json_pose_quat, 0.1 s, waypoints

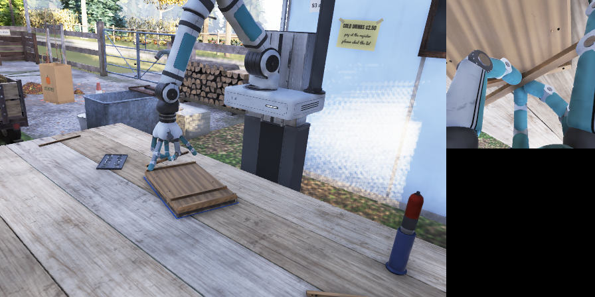R 467 -106 832, 0 0 -100, 2 -100 0, 9, tips 0 -12 133, 106 -34 136, 7 10 133, -7 10 133, -106 -34 135. Base. Camera 1182 763 1293, -72 -61 -34, -66 75 5
{"arm": {"position": [0.467, -0.106, 0.832], "rotation": [0.000, -1.000, -0.011, 0.000], "gripper": 0.009, "thumb": [0.000, -0.012, 0.133], "index": [0.106, -0.034, 0.136], "middle": [0.007, 0.010, 0.133], "ring": [-0.007, 0.010, 0.133], "little": [-0.106, -0.034, 0.135]}, "base": [0.000, 0.000, 0.000]}

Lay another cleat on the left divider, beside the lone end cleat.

{"arm": {"position": [0.488, -0.015, 0.837], "rotation": [0.003, -0.988, 0.155, 0.000], "gripper": 0.005, "thumb": [0.000, -0.010, 0.131], "index": [0.109, -0.036, 0.132], "middle": [0.007, 0.009, 0.132], "ring": [-0.006, 0.008, 0.131]}}
